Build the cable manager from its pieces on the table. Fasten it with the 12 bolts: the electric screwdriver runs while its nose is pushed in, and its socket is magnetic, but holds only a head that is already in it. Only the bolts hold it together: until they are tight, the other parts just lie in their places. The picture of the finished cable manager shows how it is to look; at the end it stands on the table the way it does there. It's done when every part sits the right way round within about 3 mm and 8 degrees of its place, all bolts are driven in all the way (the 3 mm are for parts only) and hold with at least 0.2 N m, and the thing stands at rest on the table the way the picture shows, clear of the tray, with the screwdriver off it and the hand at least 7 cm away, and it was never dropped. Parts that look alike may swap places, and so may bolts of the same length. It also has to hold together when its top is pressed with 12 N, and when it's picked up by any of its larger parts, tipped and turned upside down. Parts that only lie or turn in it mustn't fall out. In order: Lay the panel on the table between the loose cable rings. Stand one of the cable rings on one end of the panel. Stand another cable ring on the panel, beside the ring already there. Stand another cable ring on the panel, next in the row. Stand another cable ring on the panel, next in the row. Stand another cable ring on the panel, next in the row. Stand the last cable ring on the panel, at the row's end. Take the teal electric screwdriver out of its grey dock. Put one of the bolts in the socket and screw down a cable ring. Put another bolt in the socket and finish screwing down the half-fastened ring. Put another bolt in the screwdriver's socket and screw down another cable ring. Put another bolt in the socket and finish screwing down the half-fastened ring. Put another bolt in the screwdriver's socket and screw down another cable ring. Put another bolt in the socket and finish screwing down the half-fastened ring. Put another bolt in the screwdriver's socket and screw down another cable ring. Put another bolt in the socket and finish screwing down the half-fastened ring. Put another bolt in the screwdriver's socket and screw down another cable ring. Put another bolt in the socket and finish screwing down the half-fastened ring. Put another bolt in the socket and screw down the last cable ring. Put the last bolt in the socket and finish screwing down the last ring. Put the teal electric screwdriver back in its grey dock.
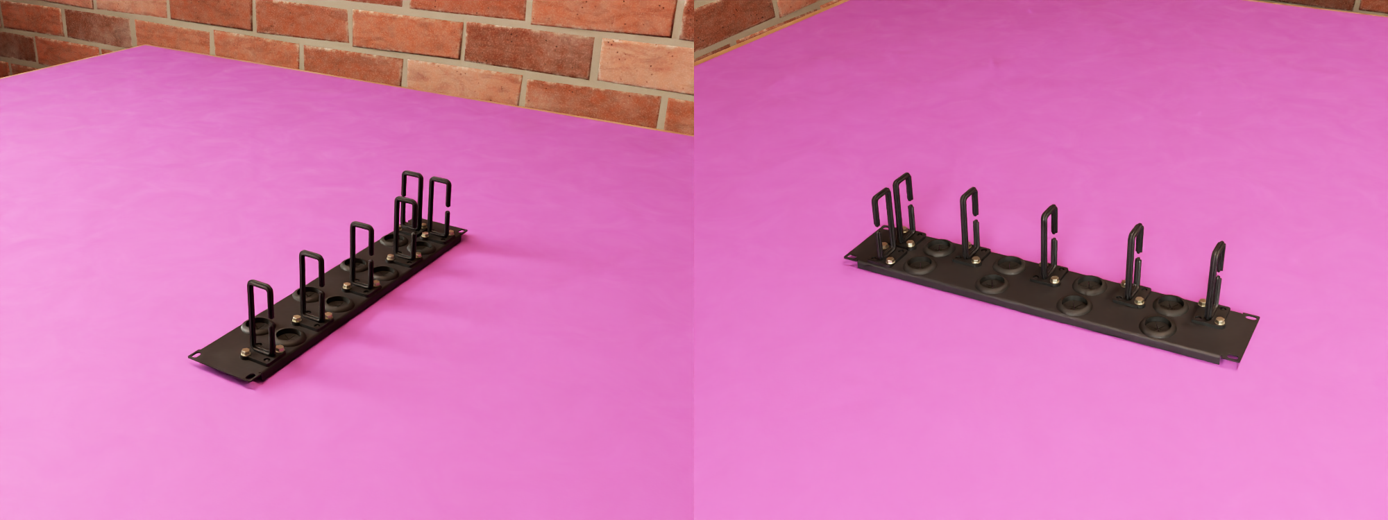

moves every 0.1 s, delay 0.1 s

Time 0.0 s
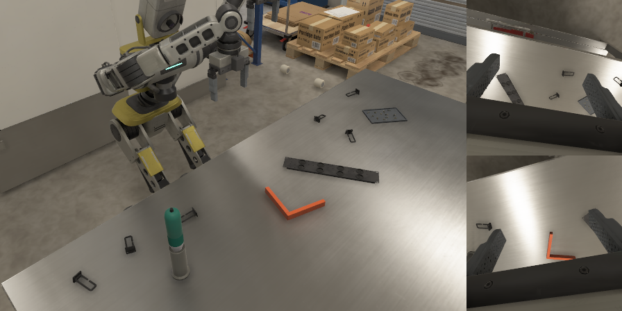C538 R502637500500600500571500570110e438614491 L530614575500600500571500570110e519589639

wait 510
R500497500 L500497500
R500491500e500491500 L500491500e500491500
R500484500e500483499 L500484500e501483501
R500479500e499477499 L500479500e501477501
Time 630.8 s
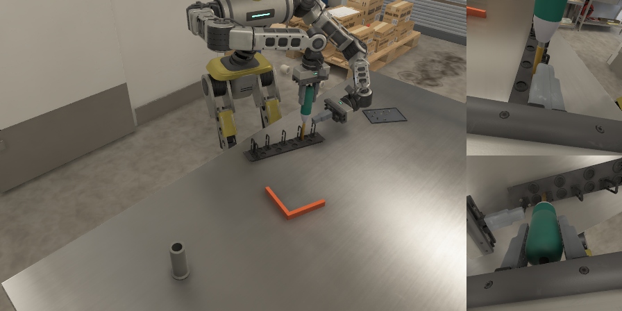C538 R567664532500600499408499460036e495607533 L576687538411521460459501591000e632661630

hold
hold
hold
hold
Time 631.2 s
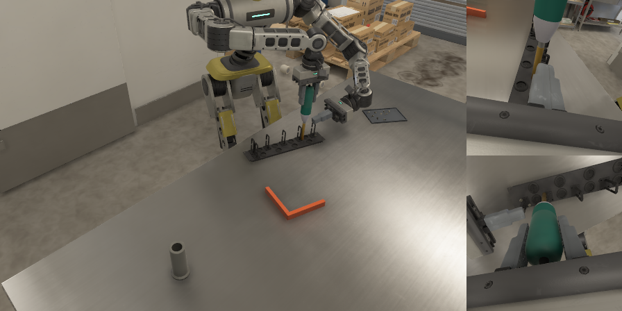C538 R567665532500600499408499460036e495607533 L576687538411521460459501591000e632661630

hold
hold
R500505499
hold
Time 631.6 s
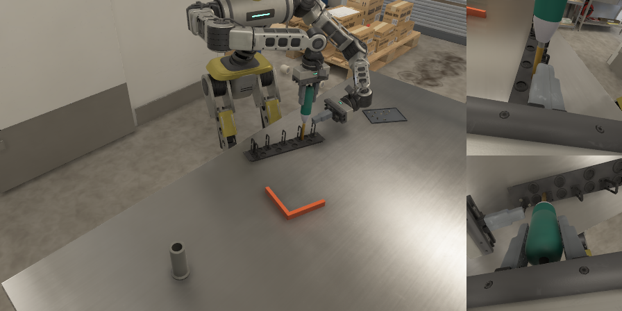C538 R567665532500600499409500459036e495607533 L576687538411521460459501591000e632661630

hold
hold
R500504500
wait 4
R500503500
R500502500
R500500499
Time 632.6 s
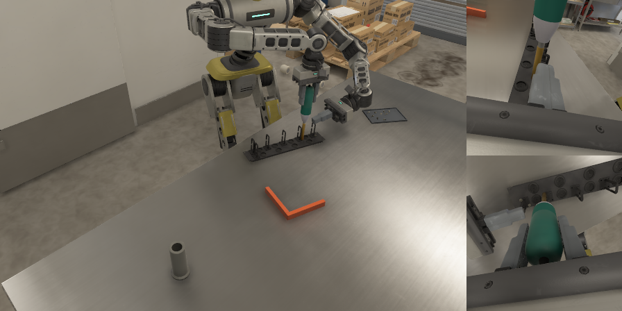C538 R567664532500600499408499460036e495607533 L576687538411521460459501591000e632661630

R500499499
R500499499
hold
hold
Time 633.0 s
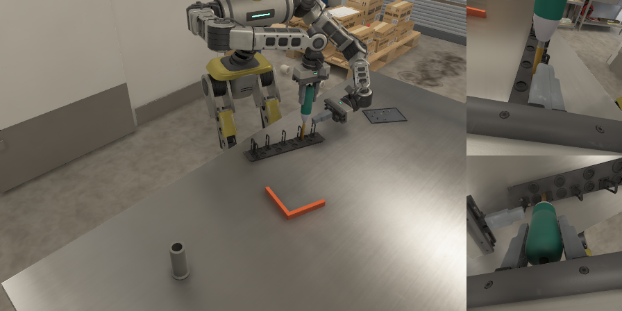C538 R567664532500600500408499460036e495607533 L576687538411521460460501591000e632661630

hold
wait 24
R500498499
R501497499
R501494499
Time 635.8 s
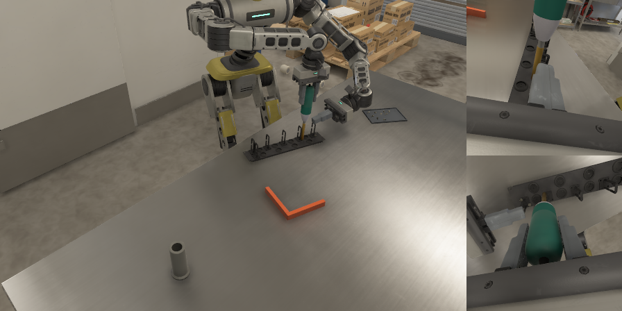C538 R567664532500600500408499460036e495607533 L576687538411521460460501591000e632661630

R501489500
R501483501 L502509501
R502476501 L502508502
R501468499 L502504502
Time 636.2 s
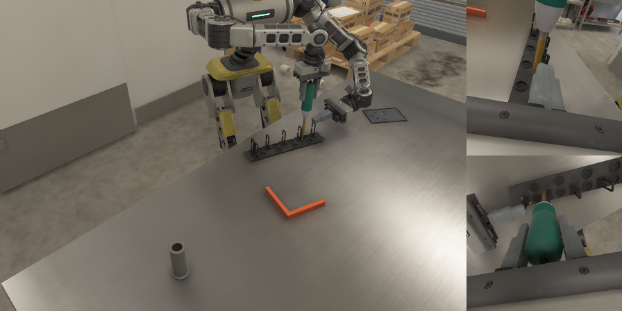C538 R568660532499600500408499460036e496605534 L576687538411521460460501591000e632661630

R500461496 L502496502
R497458491 L505490502506499498500
R494456486 L508484503512497500500
R491455482 L514489506521494502500
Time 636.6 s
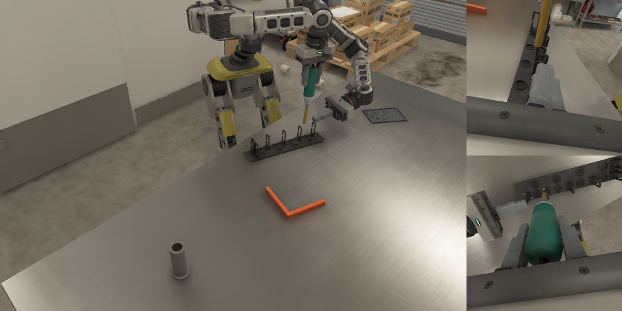C538 R567644530499600500409499460036e496598535 L577685539411525461459498591000e634659631

R490455480500500499500 L520498510530490503500
R491462482 L525504512536487503514e517473508
R493474487 L529505512538485504506
R496486493 L530506512538483504495
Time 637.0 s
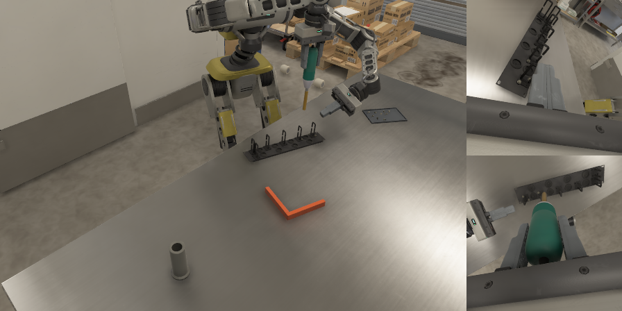C538 R563625522500600500408500460036e496590538 L585683543416538462448460575012e641649634

L528507514537482503500
L527506514536480503500
R500499500 L527505514536478502500
L528505515535476502504
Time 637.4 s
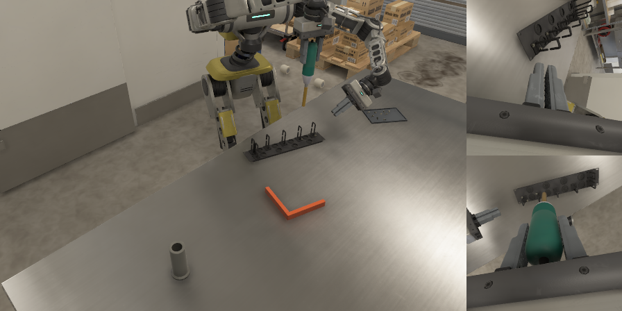C538 R562622520500600500409500460036e496589539 L598686548424554465436427526004e645640638

L528506515534475501500
L527507515532474501500
L527506513531472500500
L528505513530470500503
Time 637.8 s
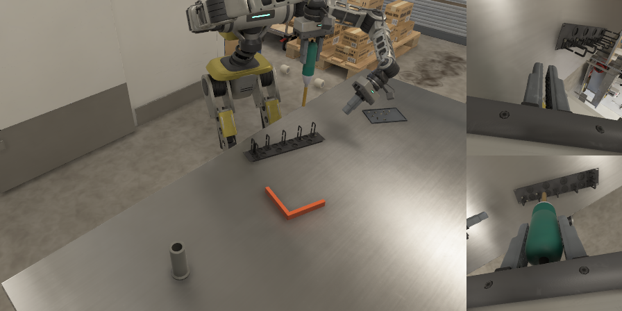C538 R562622520500600500408500460036e496589539 L610688555434569470440428464006e648632641

L528503513529469499500
L528504514527469498500
L528505514526467498500e502487505
Re498497500 L529505515524466497500
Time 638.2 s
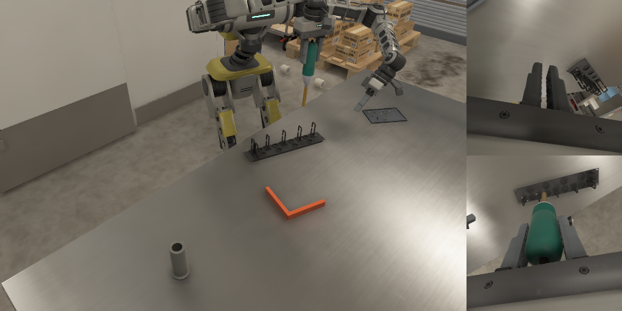C538 R562622520500600500408500460036e496589539 L621690560446581475464452420008e649628644

L530505514523465496500
L529505514521464496503
L528505514520463495500
L528504514518463495500
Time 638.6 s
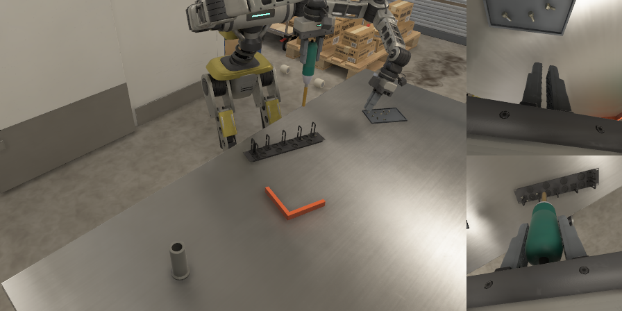C538 R562622520500600500409500460036e496588539 L635693567463591483517489402011e649623646

L529504514516462494500
L530504514514461493500
L530505515513461492500
L529505516512461491506
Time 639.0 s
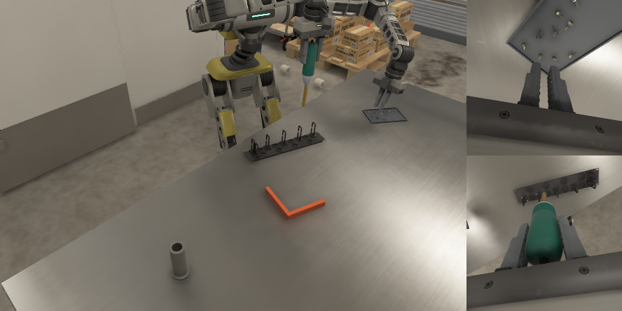C538 R562622520500600500408500460036e496588539 L648694573480597490568507427011e649621647

L528503515509461491500
L525502512507467492500
L518501509505476494497
L510501504502485496500
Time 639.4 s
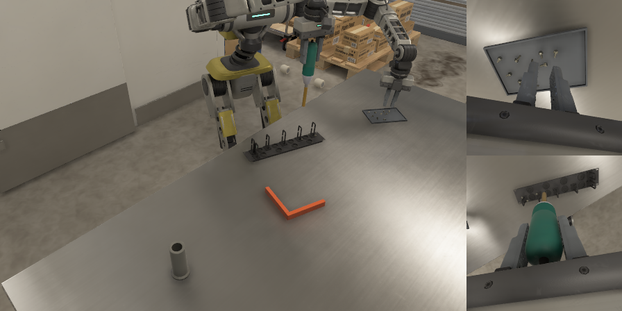C538 R562622520500600500408500460036e496588539 L661696580496600498597504476017e649621649

hold
L501500500500499499500
L500500500
hold
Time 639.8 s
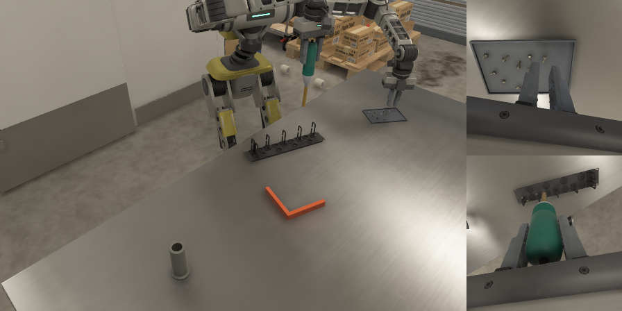C538 R562622520500600500408500460036e496588539 L663696581500600499599500489014e649621649

hold
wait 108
L500500500500500500503
L500503500500501500500
L499506500500502500493
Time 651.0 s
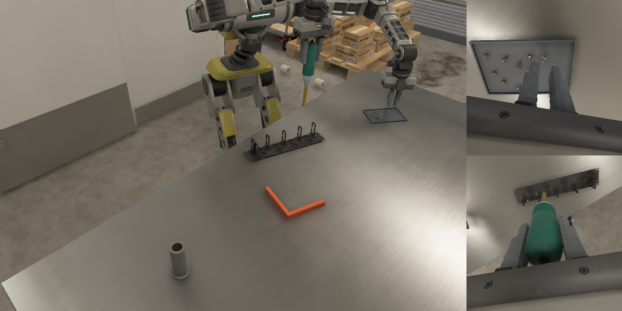C538 R562622520500600500408500460036e496588539 L663696581500600499599500489017e649621649

L499511500500504500500
L500513499500505500500
L500512499
L499509500500501500500
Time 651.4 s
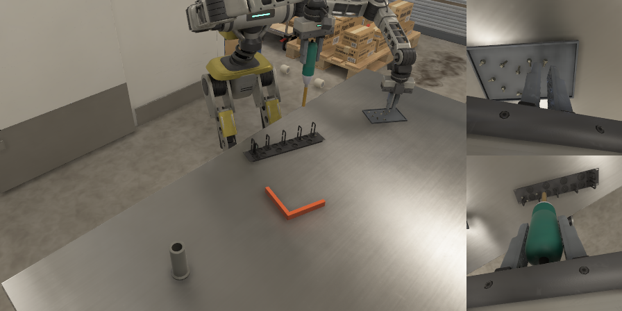C538 R562622520500600500408500460036e496588539 L663701580500600500599500483010e649622647

L500506500500501500500
L500505500
hold
L500502501
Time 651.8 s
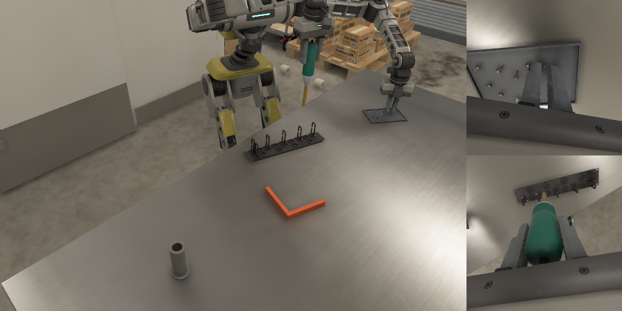C538 R562622520500600500408500460036e496588539 L663703580500600500598500482010e649623646

hold
hold
L500500500500500500490
hold
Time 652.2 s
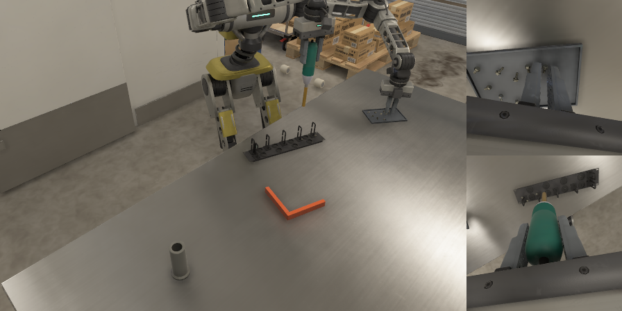C538 R562622520500600500408500460036e496588539 L663704580500600500598500482010e649623646

hold
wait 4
L500500502
L501500503
L501500504
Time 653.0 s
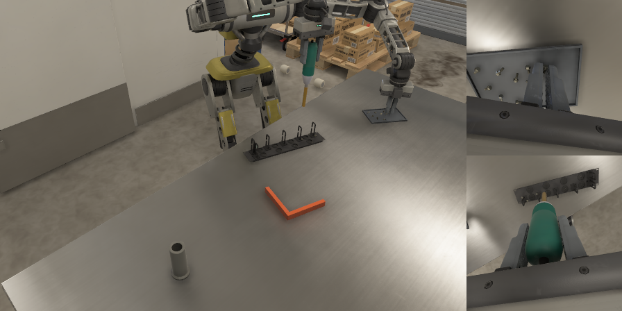C538 R562622520500600500408500460036e496588539 L663704581500600500598500482006e649623647

L501500504
hold
L501500501500500500515
L500500501500500500503
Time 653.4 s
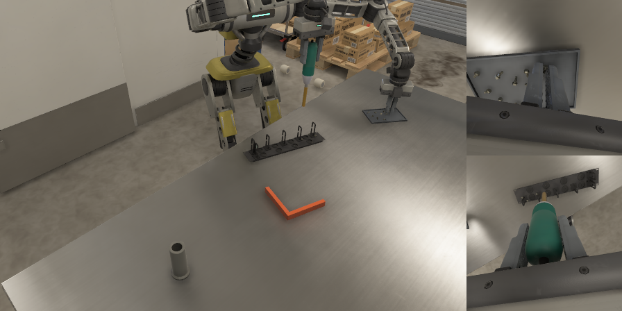C538 R562622520500600500408500460036e496588539 L663704582500600499598500482009e649623648

L500500500
L500500498
L499500497
L499500496
